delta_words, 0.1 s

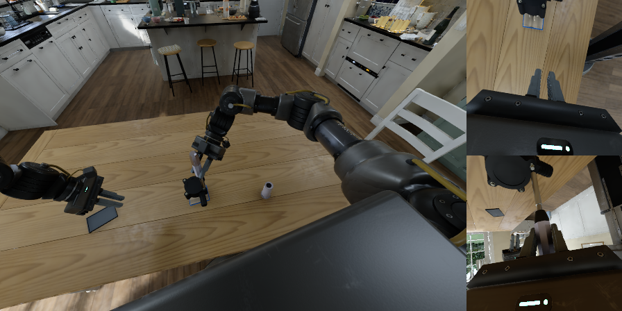R -128 478 305, -43 63 -65, 84 0 -54, 28. L -396 519 212, 49 87 10, 20 0 -98, 14. Base. Camera 1489, 0 78 62, 100 0 0

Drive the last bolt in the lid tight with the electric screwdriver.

R right 1 down 6 tipaway 0 close 28 L right 0
